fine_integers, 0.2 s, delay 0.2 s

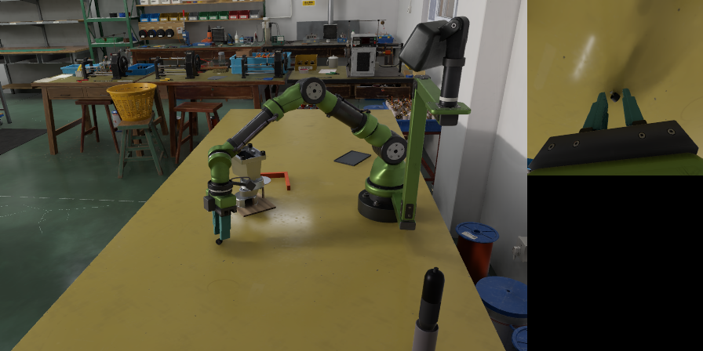R 475 242 35, 3 8 -100, -66 75 4, 28. Camera 173 1244 648, 16 -91 -39, -99 -16 -4
47478,24249,3549,-10935,28825,995,2849

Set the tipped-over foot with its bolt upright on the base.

47564,23965,3564,-14917,26762,1012,2849
